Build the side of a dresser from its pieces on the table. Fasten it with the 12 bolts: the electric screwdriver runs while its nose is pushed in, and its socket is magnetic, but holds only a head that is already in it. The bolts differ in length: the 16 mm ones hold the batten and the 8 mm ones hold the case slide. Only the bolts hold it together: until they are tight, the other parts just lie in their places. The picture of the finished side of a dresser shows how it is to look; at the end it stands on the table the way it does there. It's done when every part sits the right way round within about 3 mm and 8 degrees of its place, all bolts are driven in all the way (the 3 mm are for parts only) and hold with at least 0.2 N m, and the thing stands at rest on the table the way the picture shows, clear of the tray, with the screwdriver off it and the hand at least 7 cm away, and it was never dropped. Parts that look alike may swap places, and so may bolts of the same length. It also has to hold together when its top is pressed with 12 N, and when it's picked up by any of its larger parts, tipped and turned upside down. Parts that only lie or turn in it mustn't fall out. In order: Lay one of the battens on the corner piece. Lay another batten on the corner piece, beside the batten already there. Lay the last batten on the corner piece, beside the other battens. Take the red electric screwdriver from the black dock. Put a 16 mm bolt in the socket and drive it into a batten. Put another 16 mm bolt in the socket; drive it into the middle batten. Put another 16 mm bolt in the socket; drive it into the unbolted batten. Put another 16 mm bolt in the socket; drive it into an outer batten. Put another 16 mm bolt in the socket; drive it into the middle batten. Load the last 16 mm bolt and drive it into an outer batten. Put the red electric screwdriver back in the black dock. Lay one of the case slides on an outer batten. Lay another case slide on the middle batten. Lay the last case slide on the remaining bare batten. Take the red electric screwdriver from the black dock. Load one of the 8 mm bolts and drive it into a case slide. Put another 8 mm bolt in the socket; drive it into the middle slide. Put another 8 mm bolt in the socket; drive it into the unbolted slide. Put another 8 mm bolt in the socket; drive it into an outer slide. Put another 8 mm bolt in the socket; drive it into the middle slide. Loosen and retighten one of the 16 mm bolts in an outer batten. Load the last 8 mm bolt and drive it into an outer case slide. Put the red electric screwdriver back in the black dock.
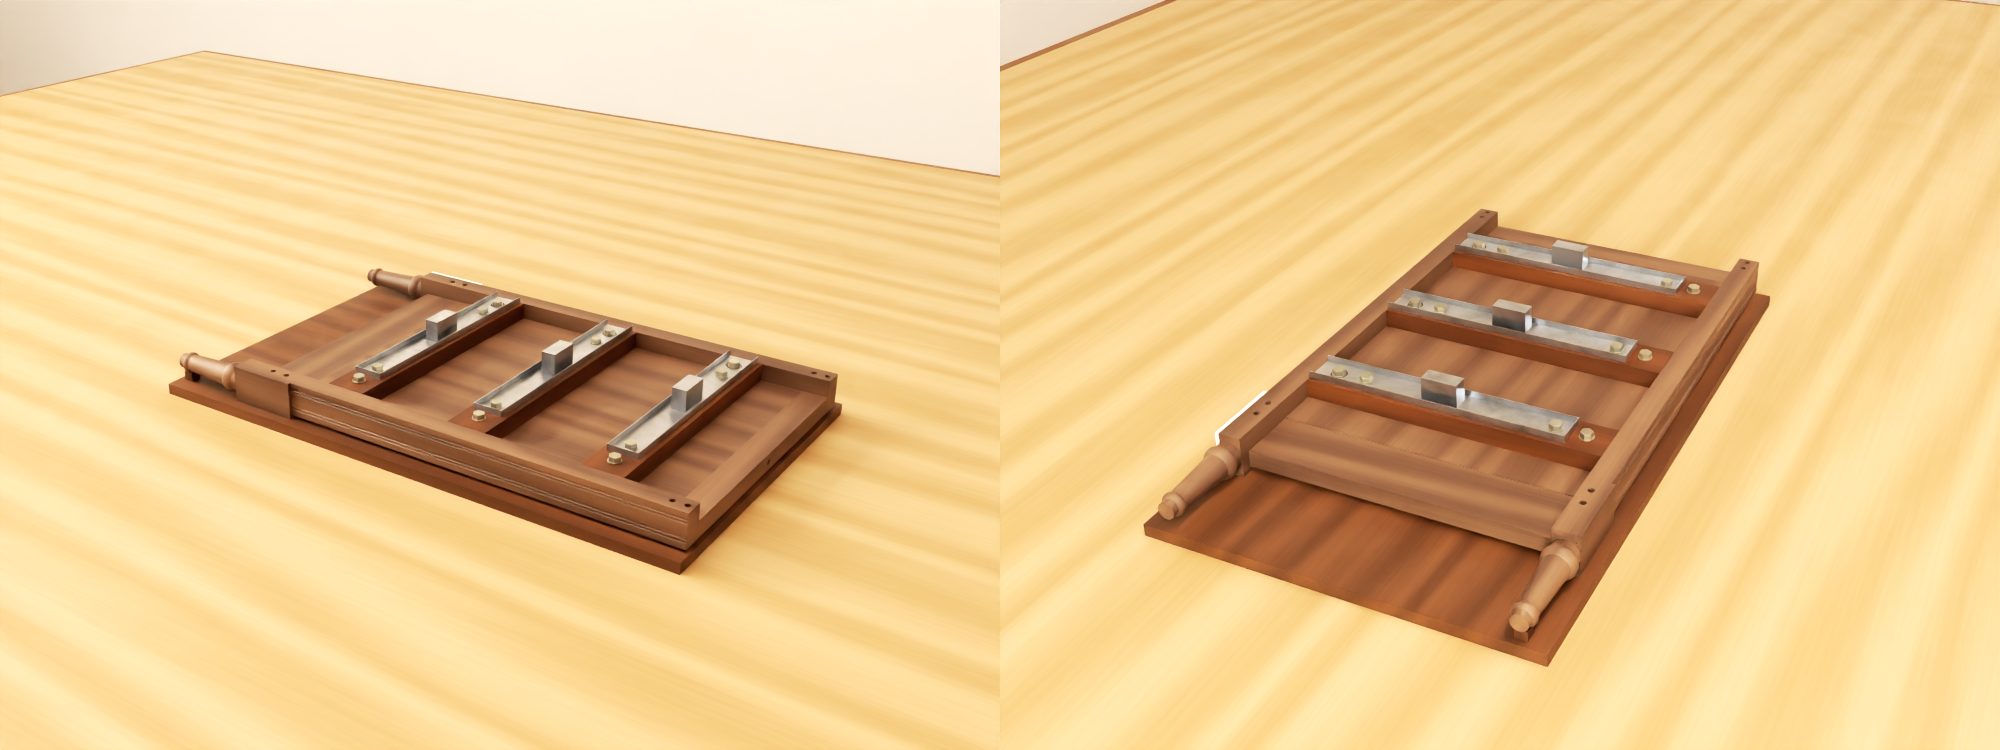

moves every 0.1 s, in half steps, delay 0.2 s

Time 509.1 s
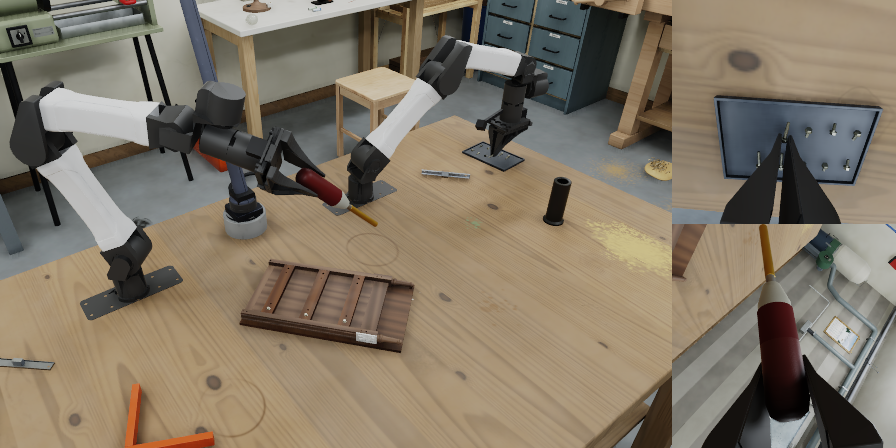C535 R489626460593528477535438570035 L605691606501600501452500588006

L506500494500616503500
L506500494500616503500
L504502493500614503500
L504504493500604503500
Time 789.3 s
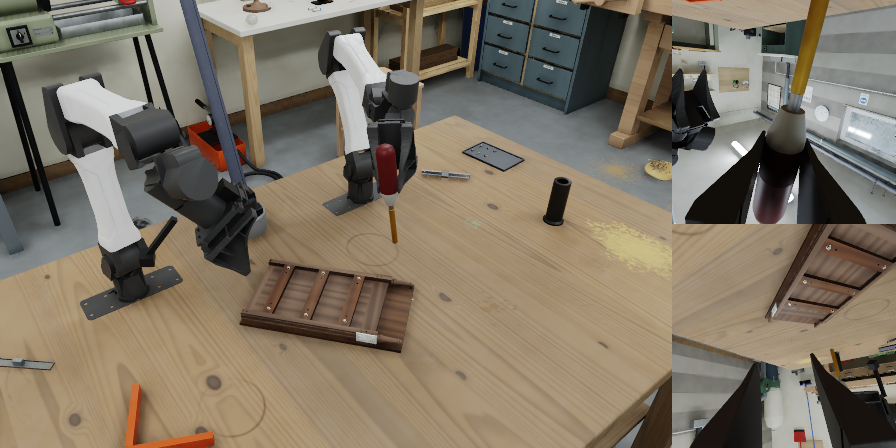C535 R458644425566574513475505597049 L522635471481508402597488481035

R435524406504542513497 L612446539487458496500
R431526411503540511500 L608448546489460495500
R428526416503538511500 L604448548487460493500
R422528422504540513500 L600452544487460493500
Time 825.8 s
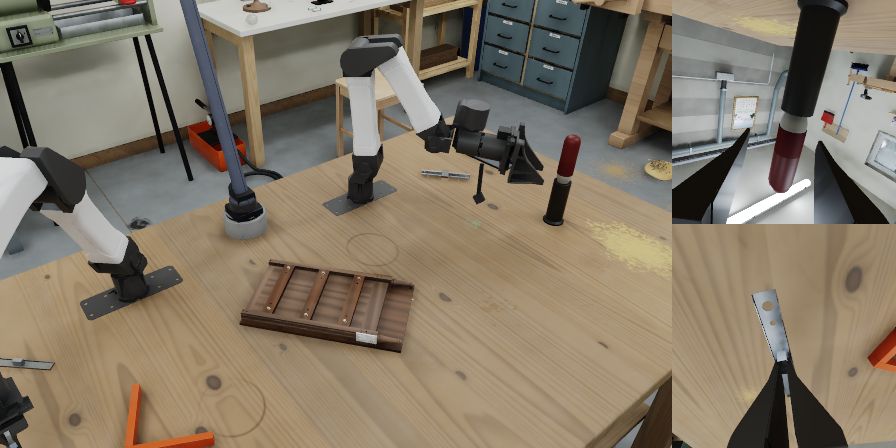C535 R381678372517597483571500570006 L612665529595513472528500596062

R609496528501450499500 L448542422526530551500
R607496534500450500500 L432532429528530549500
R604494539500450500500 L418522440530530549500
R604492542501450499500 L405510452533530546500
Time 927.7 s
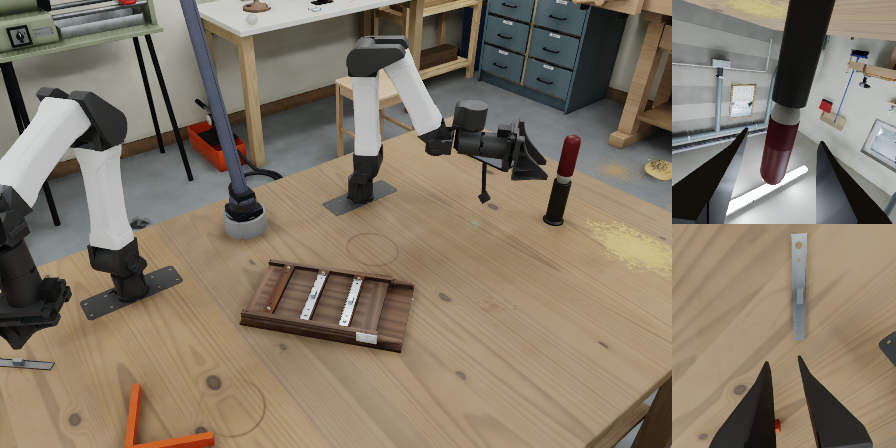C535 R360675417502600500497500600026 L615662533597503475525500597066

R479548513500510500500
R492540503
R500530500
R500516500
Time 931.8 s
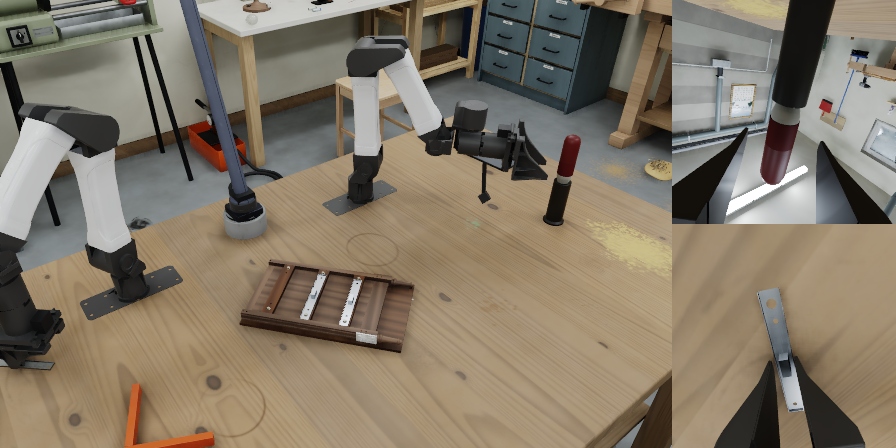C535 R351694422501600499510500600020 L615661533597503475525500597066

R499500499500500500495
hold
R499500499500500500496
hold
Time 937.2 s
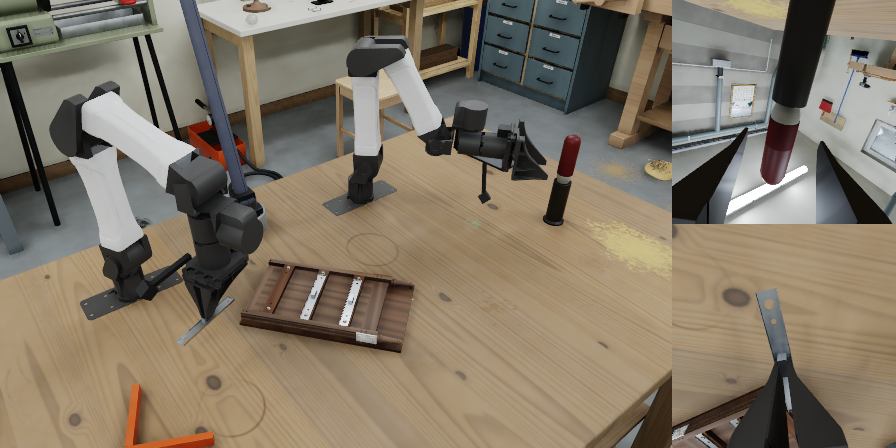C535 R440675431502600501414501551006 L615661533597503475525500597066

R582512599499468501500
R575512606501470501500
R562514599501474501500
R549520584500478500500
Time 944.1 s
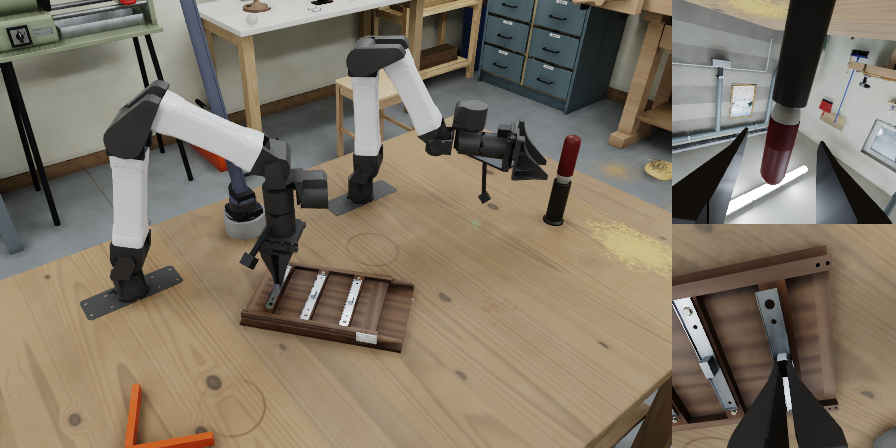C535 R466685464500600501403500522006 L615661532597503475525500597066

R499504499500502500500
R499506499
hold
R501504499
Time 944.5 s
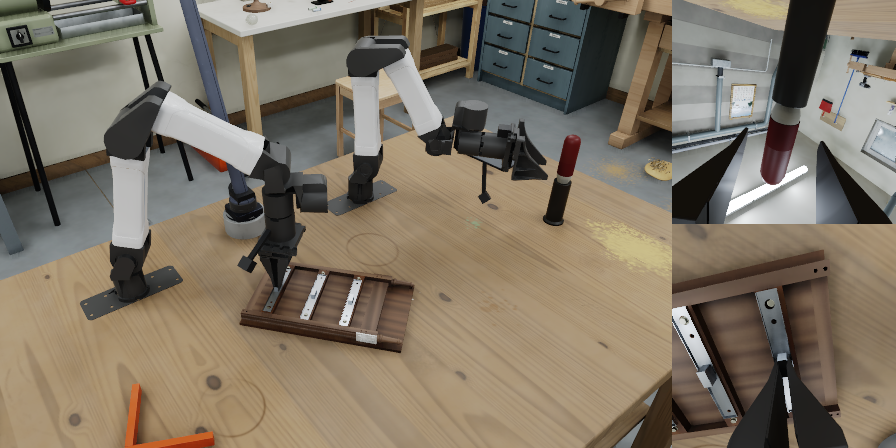C535 R465687463500600501403500524006 L615661532597503475525500597066

R497504497
R497502497
R501502501
R504502504
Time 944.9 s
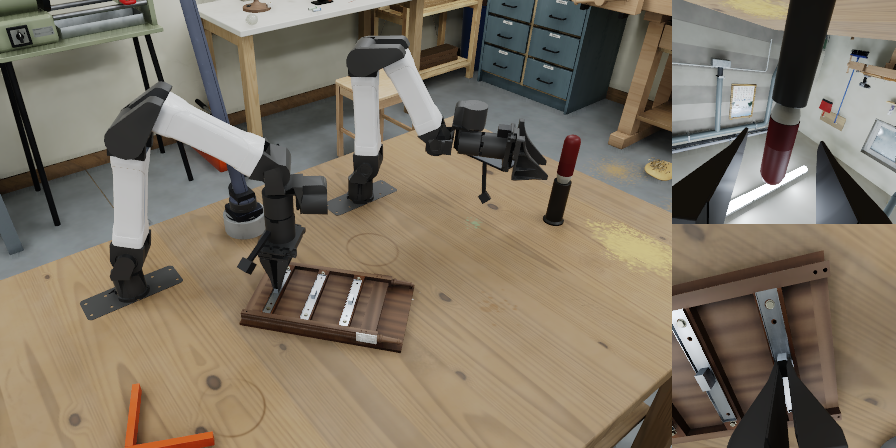C535 R465687463500600501403500524006 L615661532597503475525500597066

R499502504
R494504500
R497504494
R501504496
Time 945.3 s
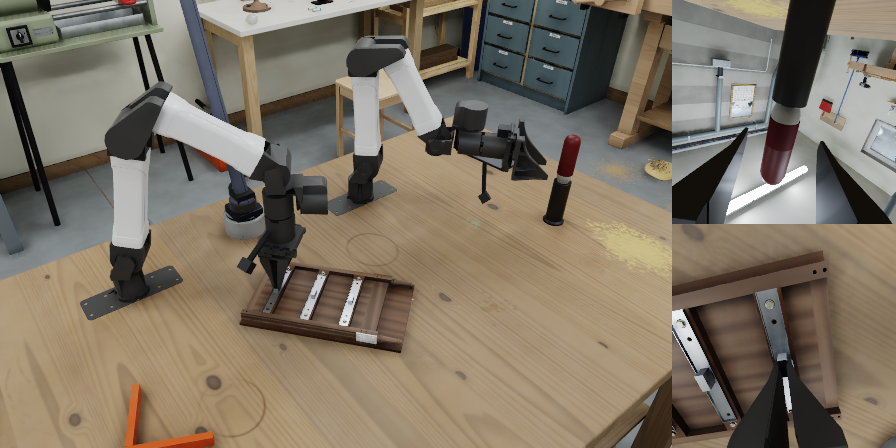C535 R465687463500600501403499525006 L615661532597503475525500597066

R500504503
R499504507
R500504503
R499504499
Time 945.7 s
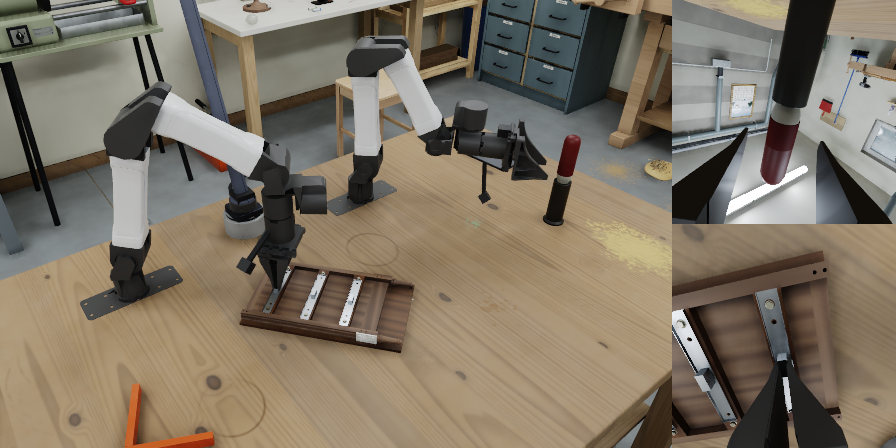C535 R465687463500600501403500525006 L615661532597503475525500597066

hold
hold
hold
hold
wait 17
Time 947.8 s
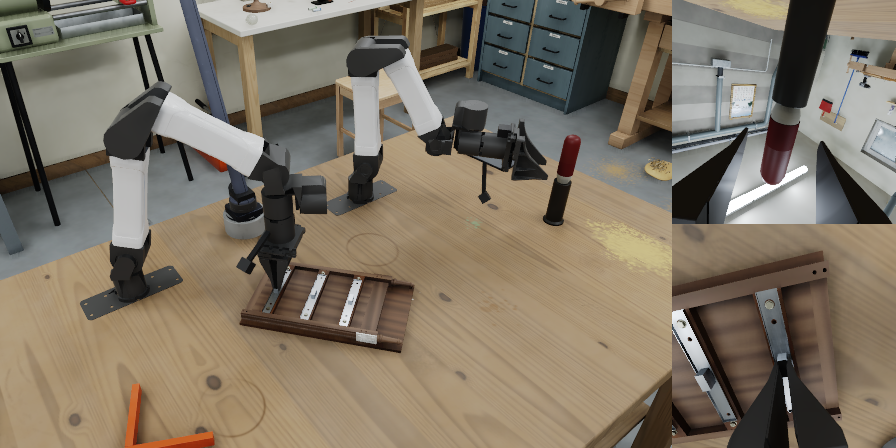C535 R465687463500600501403500525006 L615661532597503475525500597066

hold
hold
hold
hold
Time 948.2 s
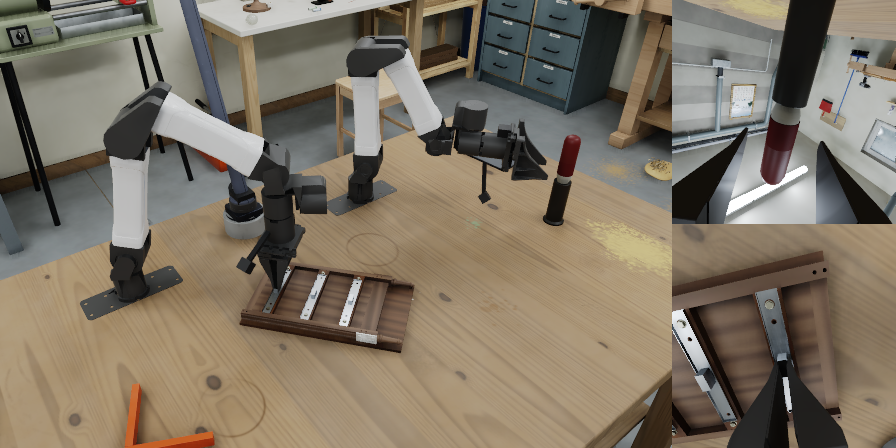C535 R465687463500600501403500525006 L615661532597503475525500597066

hold
hold
hold
hold
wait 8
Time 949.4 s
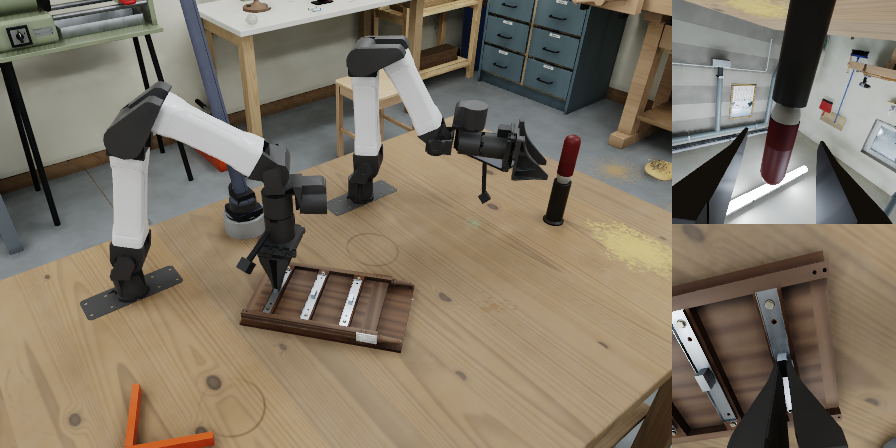C535 R465687463500600501403500525006 L615661532597503475525500597066

hold
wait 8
R503502500
R503502500501498501500
R500502506
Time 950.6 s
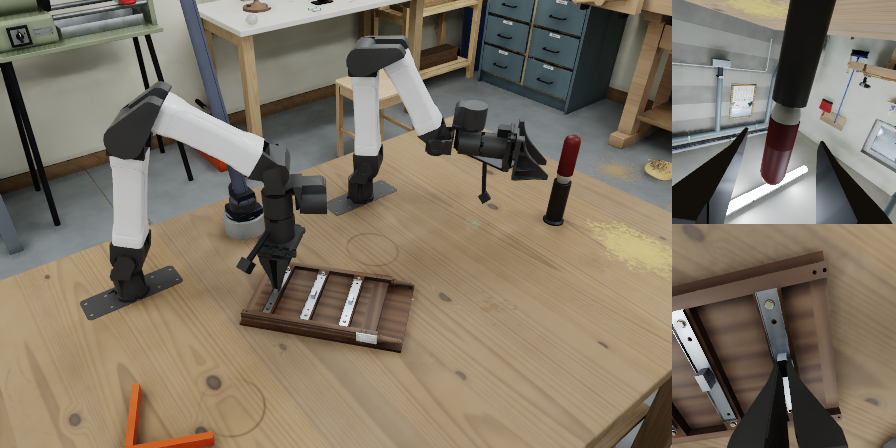C535 R465687463500600501403500525006 L615661532597503475525500597066

R496502507
R496504499
R497504494
R500504503
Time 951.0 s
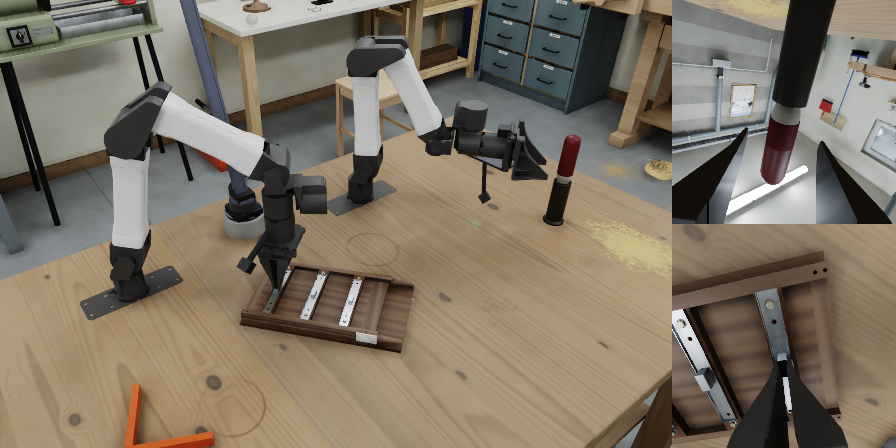C535 R465687463500600501403500525006 L615661532597503475525500597066

R502502510
R500502506
R500504500
hold
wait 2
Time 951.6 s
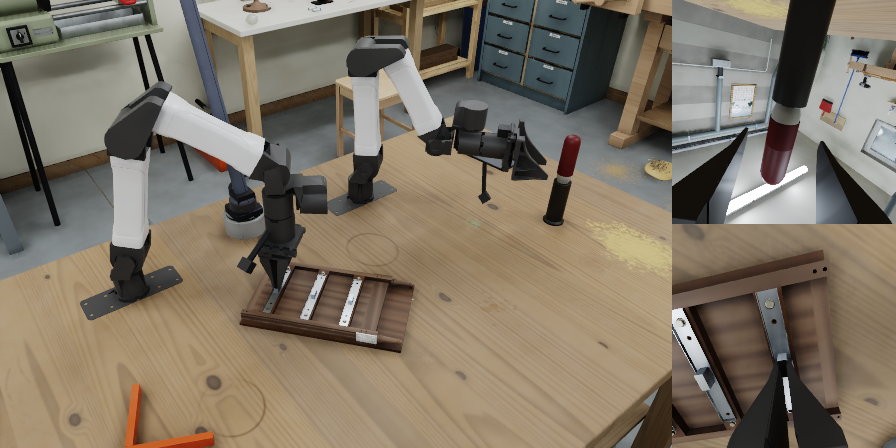C535 R465687463500600500403500524006 L615661532597503475525500597066

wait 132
L506498500
L513498498500500500493
L525496494
L538496490499500499493
L545498488
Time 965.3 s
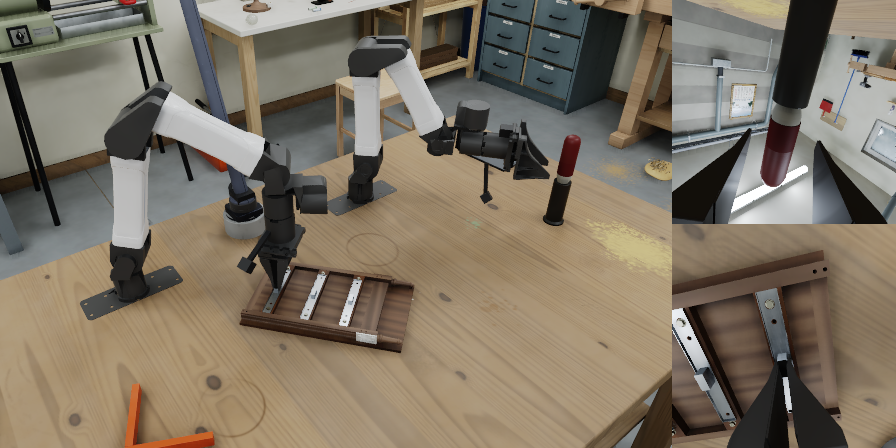C535 R465687463500600500403500524006 L616661532597502475525500597059

L547500489
L541500489
L530502492
L518502495500500500500
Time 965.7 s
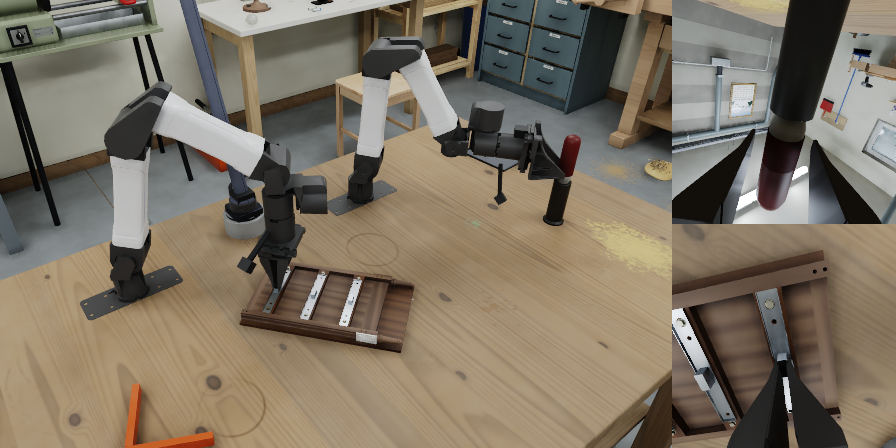C535 R465687463500600500403500524006 L625661530597502475525500597053

L508502497500500500503
hold
L501500501500500500460
L501500501500500500460
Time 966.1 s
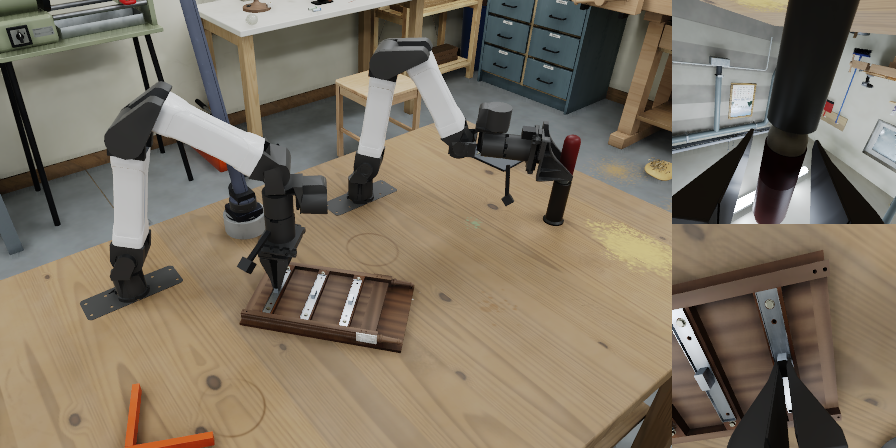C535 R465687463500600500403500524006 L628661529597502475525500597056

L501500499500500500460
L501500499500500500465
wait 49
R499504501503500500511 L501498499
L501496499
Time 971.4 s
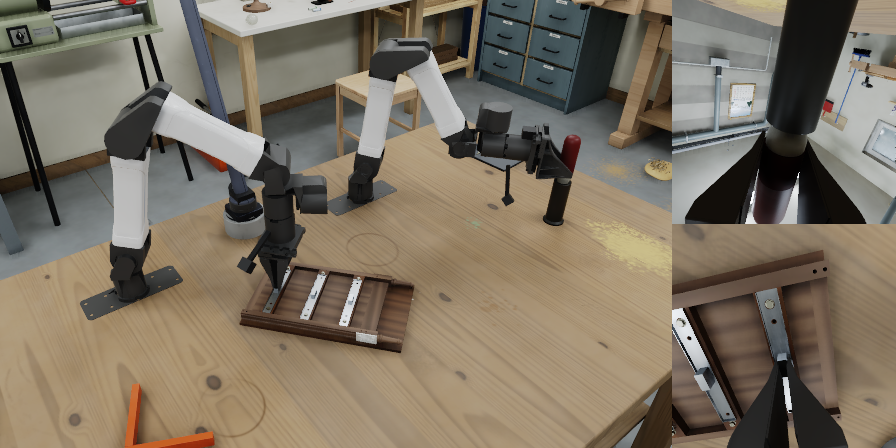C535 R465687463500600500403500524006 L628661529597502475525500597035

R501502501 L503492500500500497500
R500498500 L503486500499500496500
R500486500500500500500 L503478497498500493500
R503470500 L503468497498500490500
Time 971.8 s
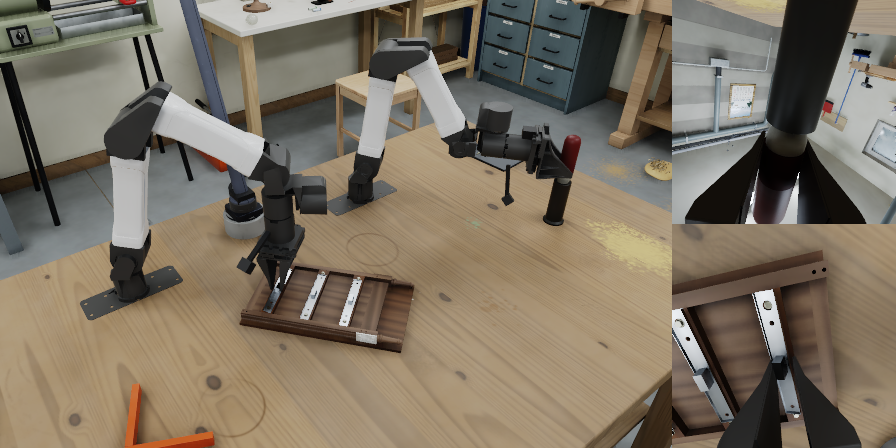C535 R465688463500600501403500524017 L628661529597502475525500597035

R504452499506504497506 L504458499497500489500
R503436500511510494500 L507452498496500487500
R500422503521520487508 L510440498494500483500
R501410504534530477500 L510428498494500480500
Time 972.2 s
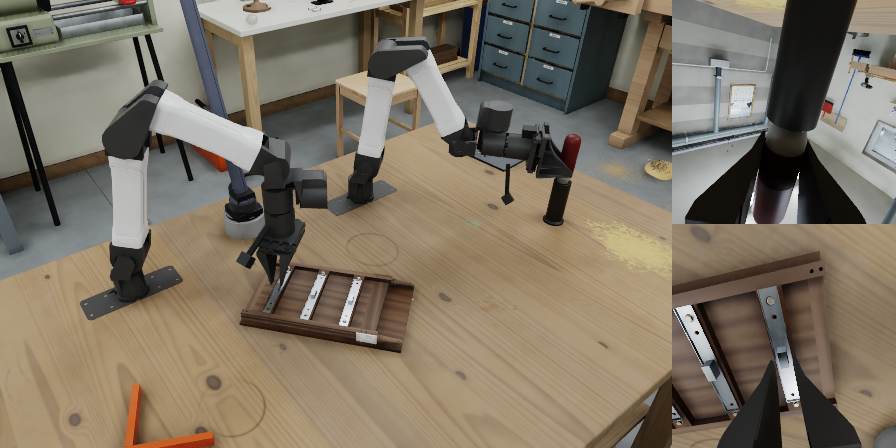C535 R465683463500600502403500525023 L628660529597503475525500597035

R503402506543536470509 L508412497
R502400507548538465500 L507398496
R500396508550536462511 L506384497
R499388510550534460500 L504368496
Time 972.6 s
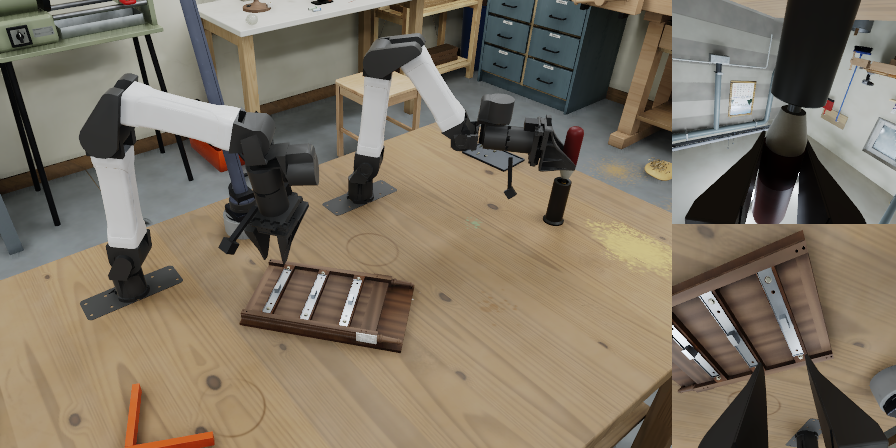C535 R466667463515597520409506542040 L628655529597501475525500597035

R499388513545528460507 L498360490496502485500
R503400514536522466500 L491364486496504485500
R507418518526514473500 L478382473497512486500
R514442522518508481500 L461404454498520487500
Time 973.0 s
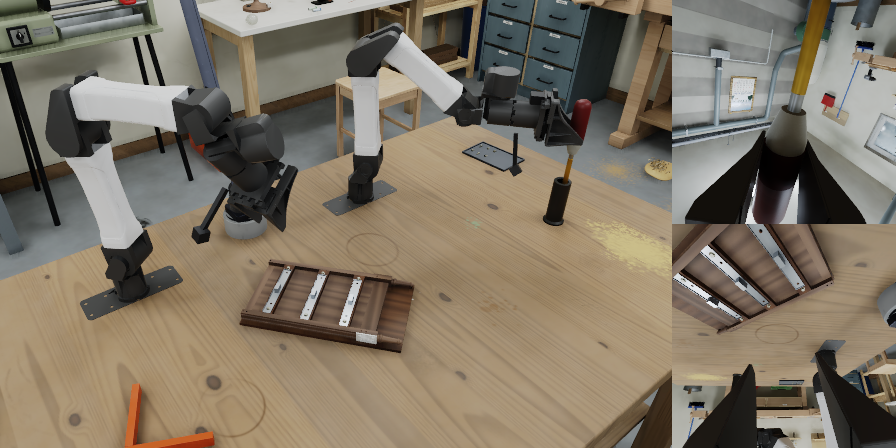C535 R465647465545579542423511563058 L629638529597501475525500597035

R517462522511504489500 L444426434501528487500
R516482518 L431446419501536487500
R511492511 L422458413501540487500
R507496507 L417464414498542487500
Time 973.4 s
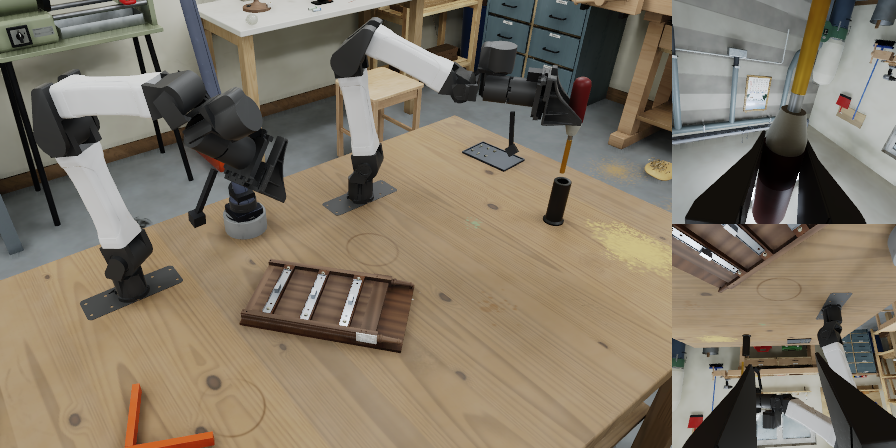C535 R467635469558565549429512569058 L622626522594501465535499594035

R503498503 L411470416498544487500
L405478422500544486500
L401482427500546486500
L397480431498544487500
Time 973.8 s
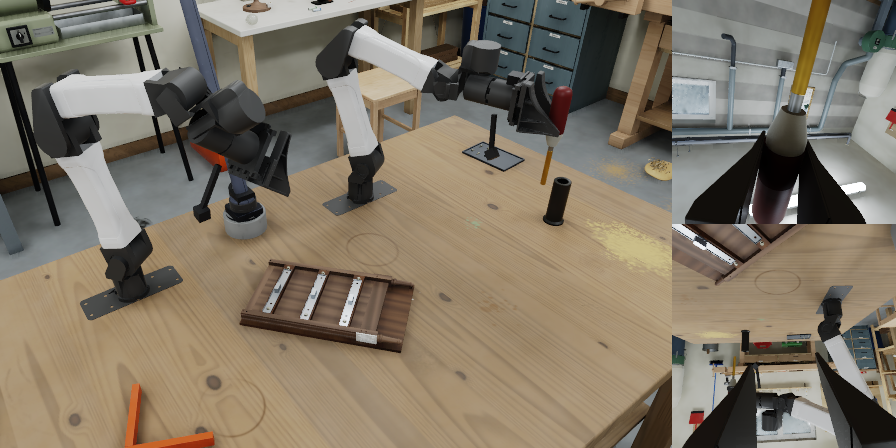C535 R469634470559564549429512569058 L605625505580503441560497580035

L394478437498542487500
L389478445498542487500
L389480454496542487500
L390482458494544489500
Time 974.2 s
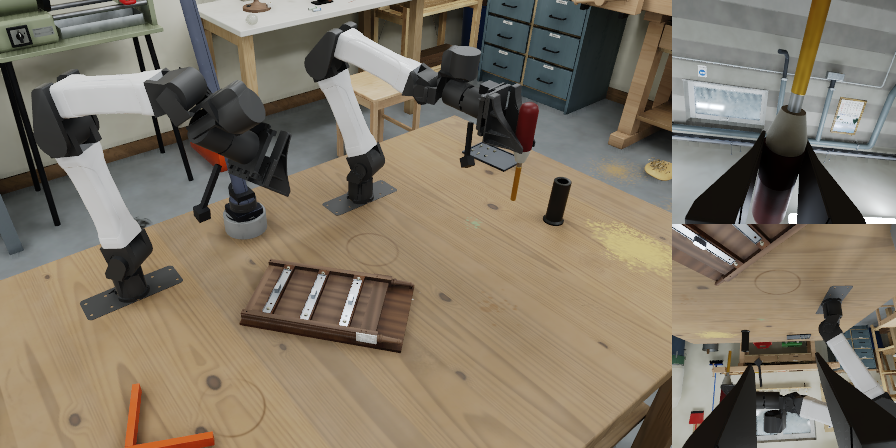C535 R469634470559564549429512569058 L585627492560505420580494560035

L393484461494542489500
L398484459494542489500
L397486453494542489500
L399488446491542489500
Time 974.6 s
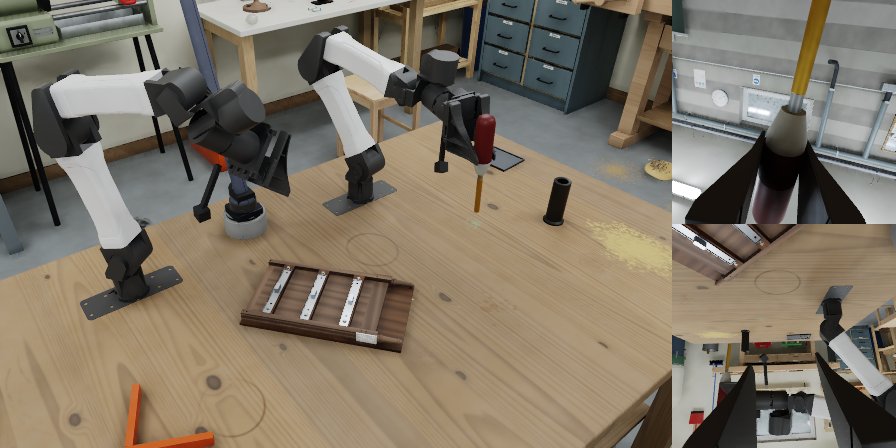C535 R469634470559564549429512569058 L564629485536506407593493535035

L396488446491542489500
L393488452491542489500
L389484459490542490500
L384484468489542492500
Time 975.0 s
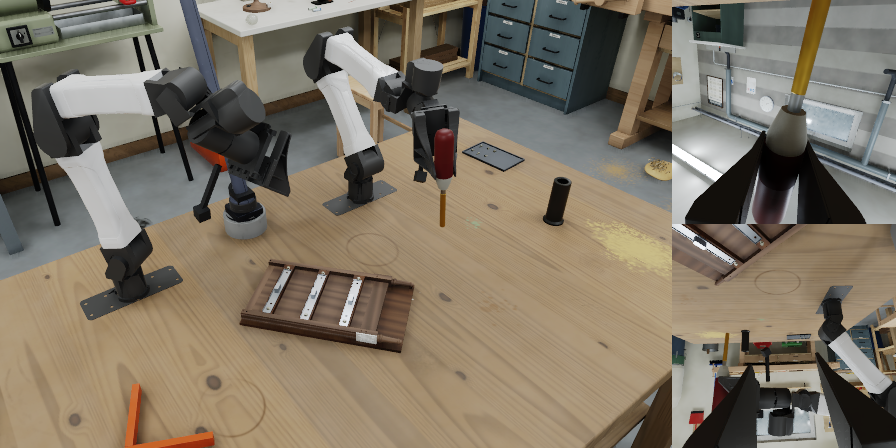C535 R469634470559564549429512569058 L543632476509507401599491508035

L381484474489542492500
L378486476487542493500
L380486483487542493500
L377488492487544493500
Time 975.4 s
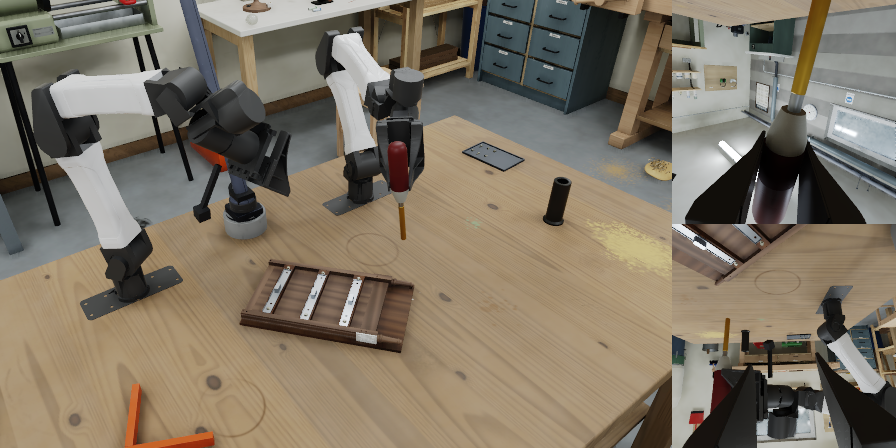C535 R469634470559564549429512569058 L521635471481509402598490480035

L376490502486546495500
L377490509486546495500
L384490516484542496500
L396488519486536497500
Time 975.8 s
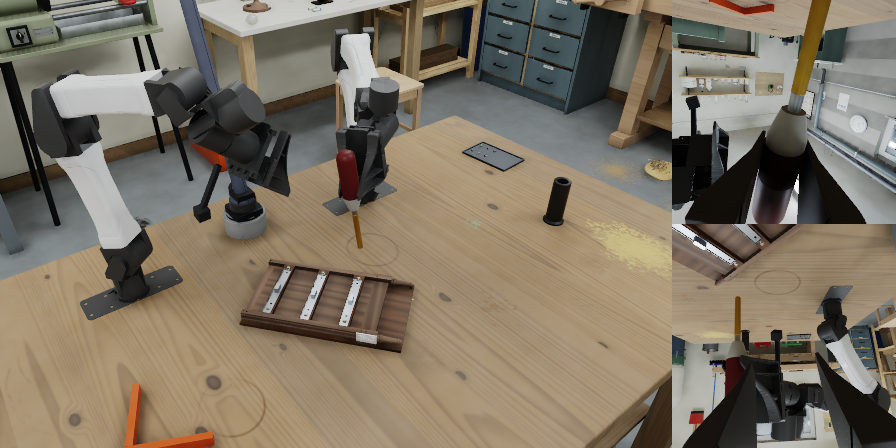C535 R469634470559564549429512569058 L498639470455510411588488454035

L414486520487530499500
L439482514486522500500
L465478505486514500500
L482476499
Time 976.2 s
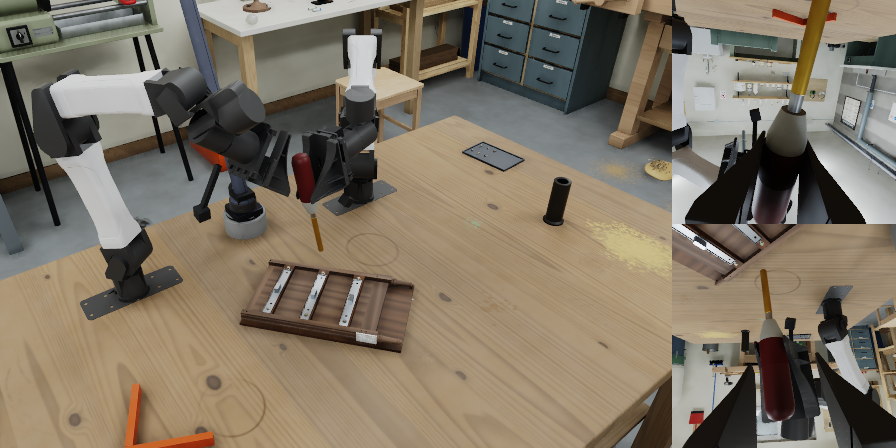C535 R469634470559564549429512569058 L478642475435511425574488434035

hold
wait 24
R503498503
R507496507500500500503
R513494513
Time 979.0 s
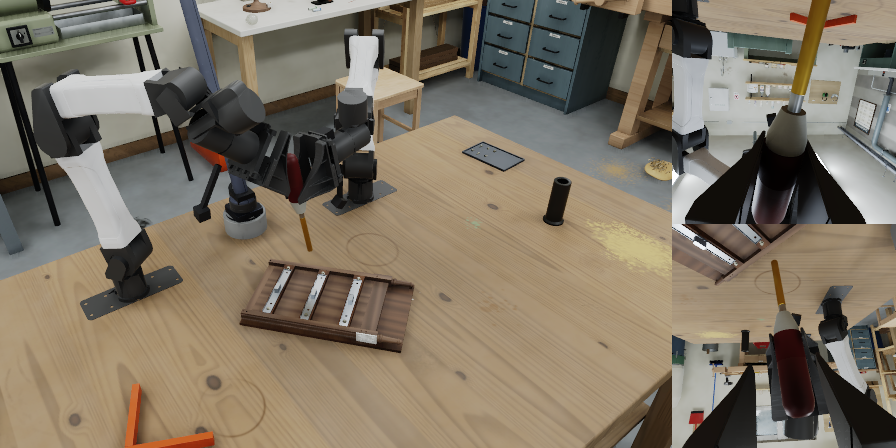C535 R469634470559564549429512569058 L474643476431511429570488430035

R519494518499500499493
R523494525
R524492529
R523490531
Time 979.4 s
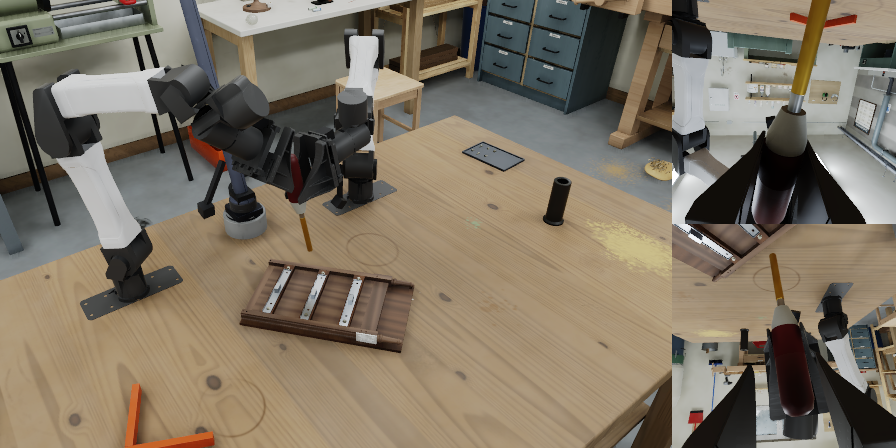C535 R471633473559564549429512569054 L474643476431511429570488430035

R522490529
R516494521
R512496514499498499503
R507496507
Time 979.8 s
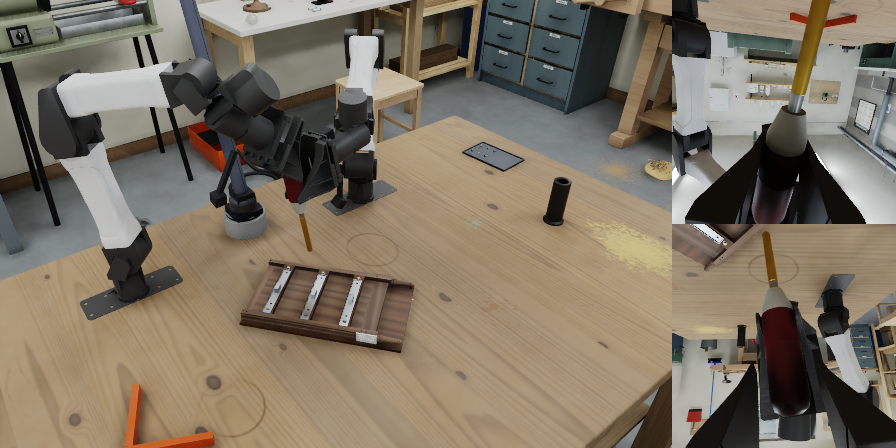C535 R475631479559564549429513569054 L474643476431511429570488430035

R503498503500500500495
hold
R504498501501500499460
R504498501501500499460
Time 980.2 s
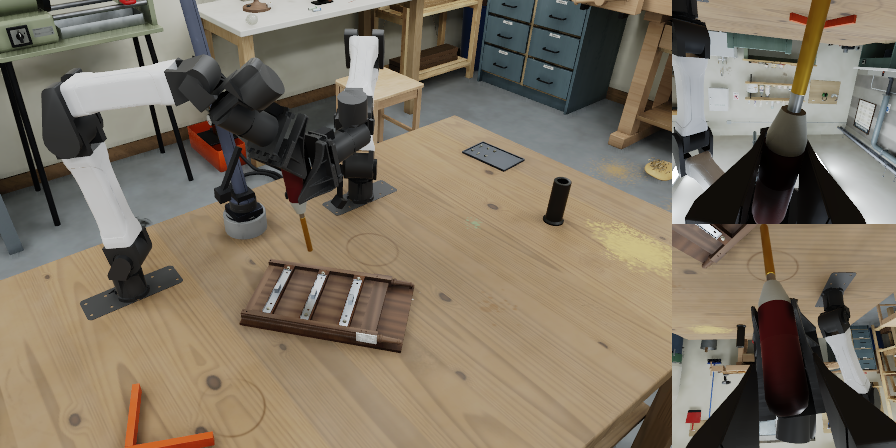C535 R476631480559564549429513569052 L474643476431511428571487430035

R503498503500500497465
hold
hold
R504498501501498499500
